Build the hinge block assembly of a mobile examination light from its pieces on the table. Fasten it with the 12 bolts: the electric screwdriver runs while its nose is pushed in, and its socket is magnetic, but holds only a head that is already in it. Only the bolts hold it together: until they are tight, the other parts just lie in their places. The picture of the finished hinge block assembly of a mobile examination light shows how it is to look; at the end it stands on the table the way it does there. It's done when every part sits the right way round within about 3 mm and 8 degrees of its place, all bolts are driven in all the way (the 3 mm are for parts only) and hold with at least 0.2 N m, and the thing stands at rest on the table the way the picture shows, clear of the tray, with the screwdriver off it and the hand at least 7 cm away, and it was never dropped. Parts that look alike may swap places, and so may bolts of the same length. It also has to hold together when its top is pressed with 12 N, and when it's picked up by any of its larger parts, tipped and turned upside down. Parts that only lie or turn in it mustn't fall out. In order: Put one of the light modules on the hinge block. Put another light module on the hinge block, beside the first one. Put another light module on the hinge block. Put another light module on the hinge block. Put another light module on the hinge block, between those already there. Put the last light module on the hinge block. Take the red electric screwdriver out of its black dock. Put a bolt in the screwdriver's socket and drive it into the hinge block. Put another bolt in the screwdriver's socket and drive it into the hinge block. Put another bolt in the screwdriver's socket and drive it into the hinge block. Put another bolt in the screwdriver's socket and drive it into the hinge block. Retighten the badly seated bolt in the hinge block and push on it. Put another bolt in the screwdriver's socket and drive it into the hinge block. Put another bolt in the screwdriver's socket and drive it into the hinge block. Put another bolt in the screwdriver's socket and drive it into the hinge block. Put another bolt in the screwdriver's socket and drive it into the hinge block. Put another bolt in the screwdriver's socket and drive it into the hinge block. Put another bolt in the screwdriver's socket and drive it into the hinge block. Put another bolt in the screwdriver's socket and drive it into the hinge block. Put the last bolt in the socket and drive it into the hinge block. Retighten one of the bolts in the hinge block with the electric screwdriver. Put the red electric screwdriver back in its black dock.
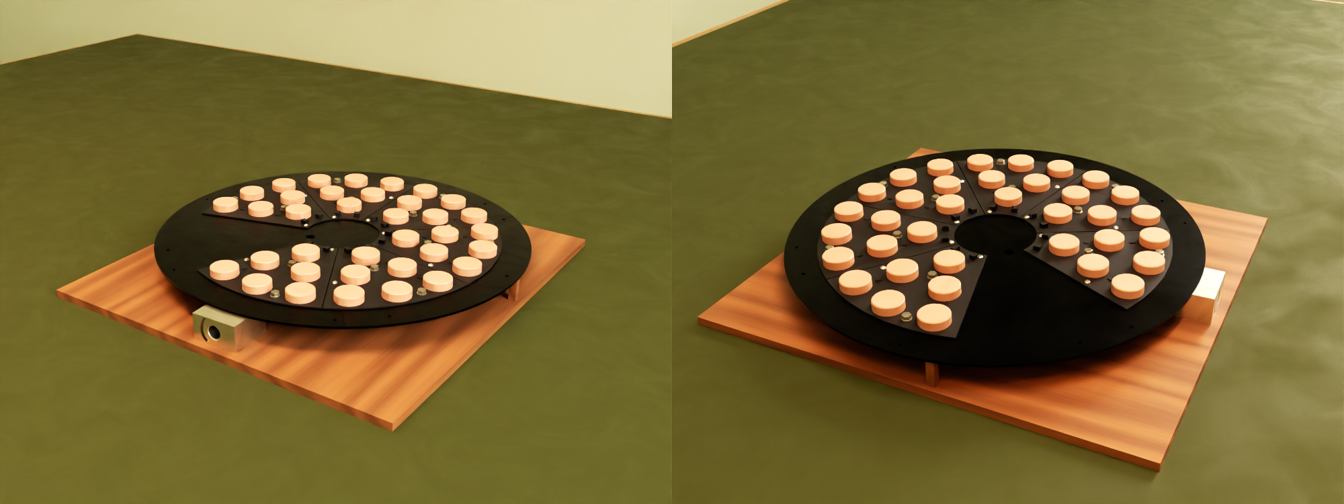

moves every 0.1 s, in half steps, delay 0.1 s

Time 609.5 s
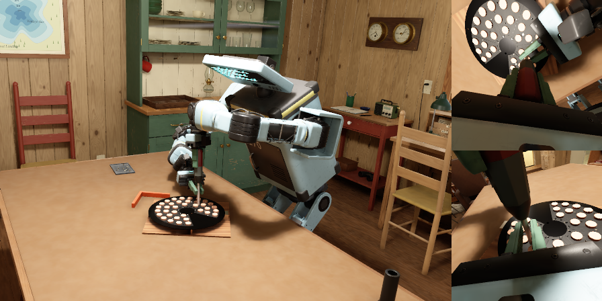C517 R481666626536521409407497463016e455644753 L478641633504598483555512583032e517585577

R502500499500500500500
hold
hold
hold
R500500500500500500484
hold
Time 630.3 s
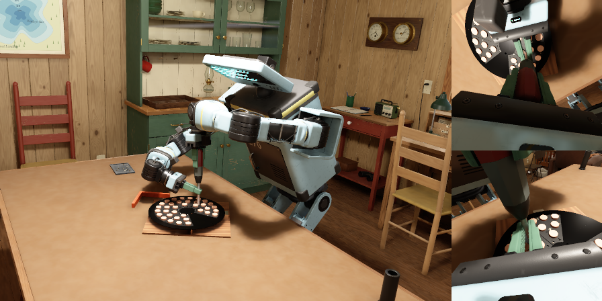C517 R483666629593531481486484402009e452643713 L478641633504598483555512583032e517585577

hold
hold
R502502499500500500500
hold
hold
hold
hold
hold
hold
hold
hold
hold
hold
R502502499
hold
hold
hold
hold
hold
hold
hold
hold
R502504499
hold
R502506499
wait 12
R502506499
R500508497
hold
hold
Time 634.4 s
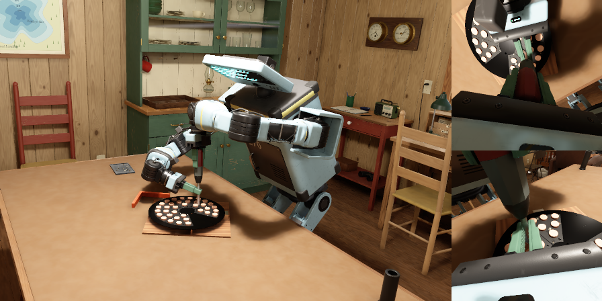C517 R483666629593531481486483402009e452643713 L478641634504598483555512583032e517585577

hold
hold
hold
hold
hold
hold
R502508496
hold
hold
R502510496
hold
R502512496
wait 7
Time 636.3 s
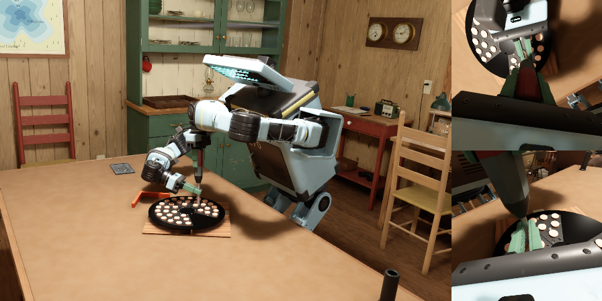C517 R483667629594530482486483402009e452643712 L479641633504598483555512583032e517585577

hold
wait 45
R503512497
R503514497
R503518497
R502520496
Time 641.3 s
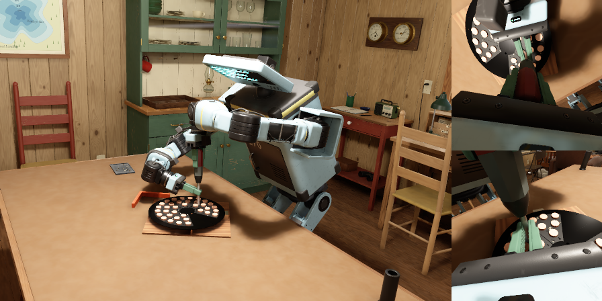C517 R483667628594530481486483402009e452644712 L479641634504598482555513583032e517585577

R500520497
R500520497
hold
hold
hold
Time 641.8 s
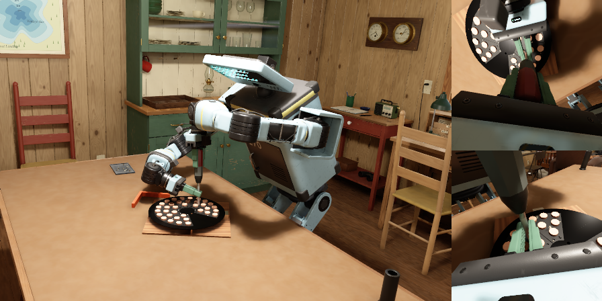C517 R483669628594530482486483402009e453644712 L479641634504598482555513583032e517585577

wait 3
R502512499503502503514
R502512499503502503508
R499504498500500503500
hold
R500500500
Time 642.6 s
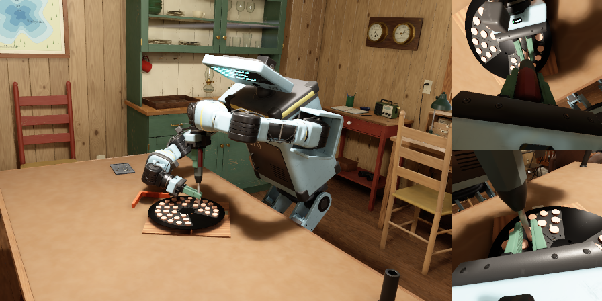C517 R483670628593531481486484402017e453644712 L478641633504598483555512583032e517585577

hold
hold
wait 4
R498496501
R498492501e494492502
R500490500
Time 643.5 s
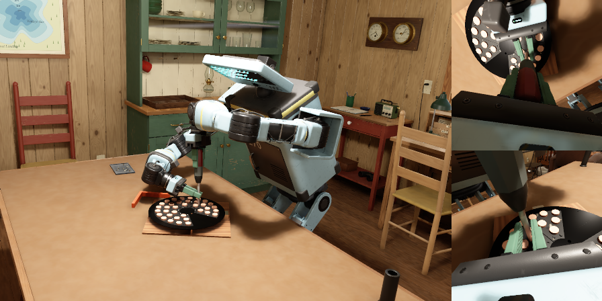C517 R483669628593531481486484402017e452644712 L478641633504598483555512583032e517585577

R500490500
R498488501
R498488501
R500492500500500497500
R500496500
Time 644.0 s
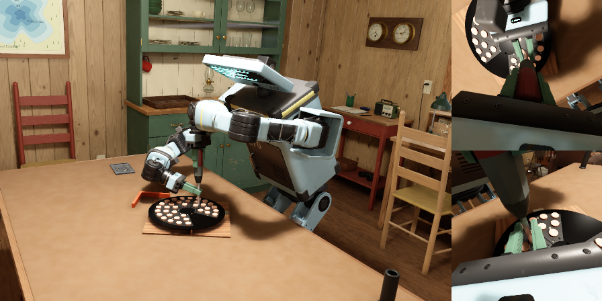C517 R482666628593531481486484402017e451643713 L478641633504598483555512583032e517585577

R500498500500500500500
hold
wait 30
L499504498
L499506498
L500508497
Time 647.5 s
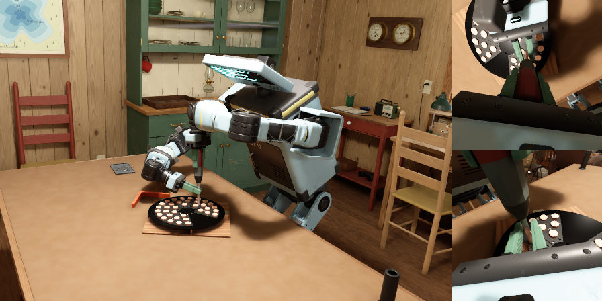C517 R483666629593531481486484402017e451643713 L478641633505598483555512583032e517585577

L500508497
L499508498
L499510498500502500500
hold
hold
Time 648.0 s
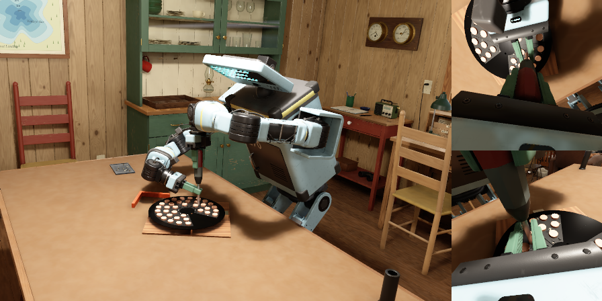C517 R483666629593531481486484402017e451643713 L478642633505598483554512583032e517585577

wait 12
R500502500500500500483
hold
hold
hold
hold
hold
hold
hold
hold
hold
hold
L500508497
R499500498 L500508497501500502500
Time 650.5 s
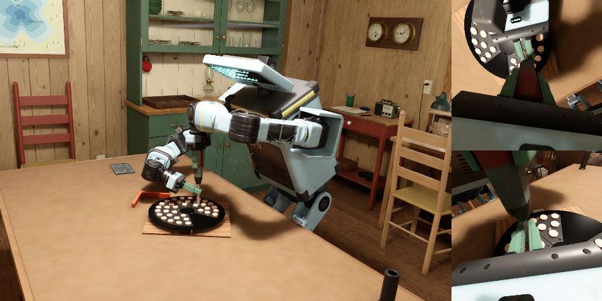C517 R483666629593531481486484402009e451643713 L478642633505598483555512583032e517585577

R500500497503500500500 L500508494504500502500
L502508493
R500500497503500500500 L502508493504500502500
R500502497503500500500 L502508490504500502500
R500502497503500500500 L502508490506500500500
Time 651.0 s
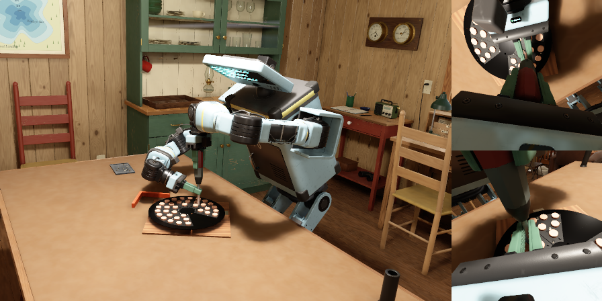C517 R483666628593532482486487402009e451642712 L479642632503599486554510583032e518586575

R500502497503500500500 L502508490506500500500
R500502497503500500500 L501508492504500502500
R500502497 L501508492
R502502496502502499500 L502508493503500500500
L500508494
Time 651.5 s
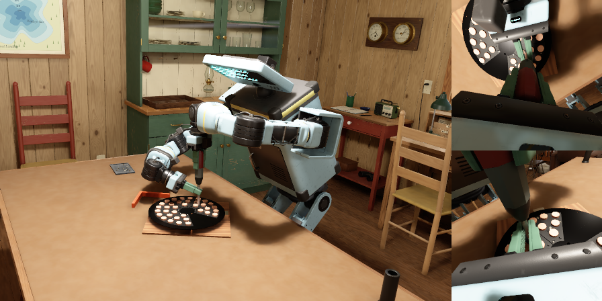C517 R483666628593533483486490401009e451641711 L479641631503599490554507584032e520587572

R502502496500500500500
hold
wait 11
L500508494
R500502494501502502500 L501508492503500500500
R502502493503500500500 L502508490504500502500
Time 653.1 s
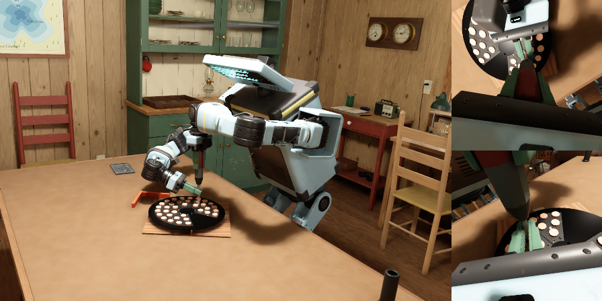C517 R483666628593534484486491401009e451641711 L479641630503600491554507584032e521587571

R502502493501500502500 L504508489504500502500
R502502493501502502500 L502508487504500502500
R502502493500502500500 L501508489
R502502493500500500500 L502508490
R502502493 L501508492500500500500
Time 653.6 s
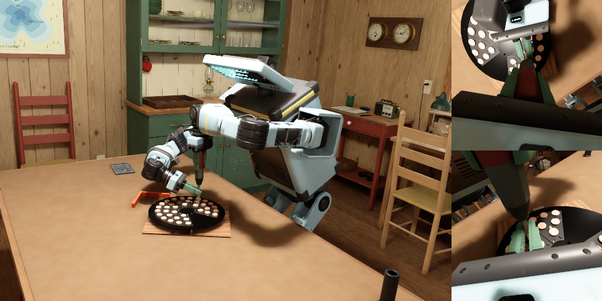C517 R483666627592535485486495401009e451640709 L480641629501600495554504584032e523588568

R502502493500500500500
hold
hold
R502502493
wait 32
R502500493497502500500 L500510497496500498500
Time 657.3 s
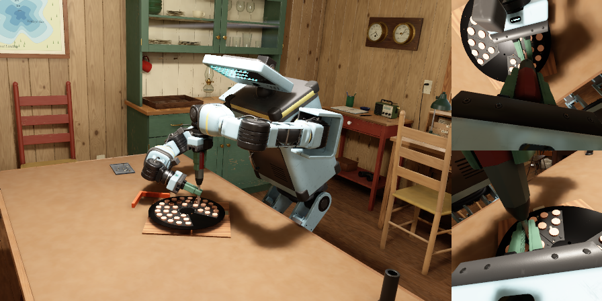C517 R483666627593535487487496401009e451640709 L480641628501600496554503584032e524588567

R500500494494502500500 L498510501494500500500
R500500497493502498500 L497510503493500498500
R500500497493502498500 L497508505492500497500
R500500497494502500500 L497508505490500498500
R502498499494502500500 L498508507492500499500
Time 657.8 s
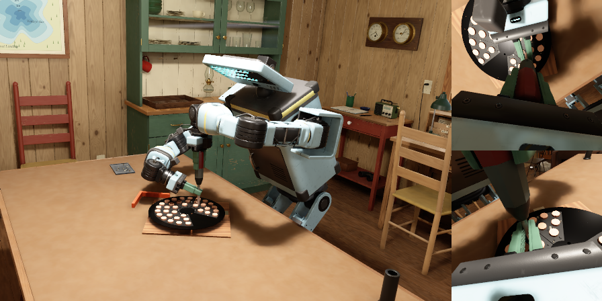C517 R483666627593534484487491401009e451641710 L479641630502600491554506584032e521587571

R500498497494502500500 L498508507492500499500
R500498500496500498500 L497508508493500498500
R500498500496500498500 L497506508493500498500
R500498500496502498500 L497506508493500498500
R500498500497502500500 L498506507494500500500
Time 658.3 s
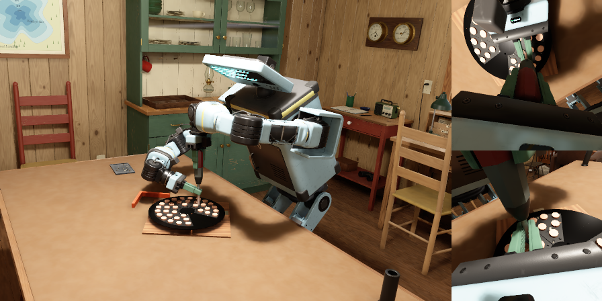C517 R483666628593532482486485402009e451642712 L479642632504599485554511583032e518586576

R500498500499500498500 L498506504
R500498500499500498500
R500498500499500498515
L500504500500502500500
hold
